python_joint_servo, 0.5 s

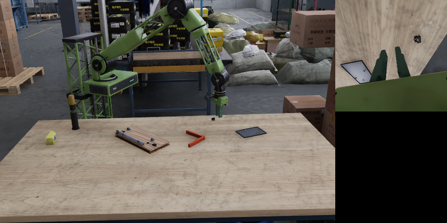R joints -1 54 100 0 26 -48, 888 14 53, -1 0 -100, -76 65 0, 22. Torso joints 698. Base. Camera 1526 -1799 845, -45 82 -37, 88 47 -3
arm.servo_j([-0.017, 0.941, 1.741, 0.003, 0.461, -0.836])
arm.gripper.move(0.022)
torso.move(0.698)
base.move(0.000, 0.000, 0.000)

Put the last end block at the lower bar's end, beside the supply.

arm.servo_j([-0.016, 0.942, 1.740, 0.007, 0.461, -0.841])
base.move(-0.055, -0.029, 0.097)
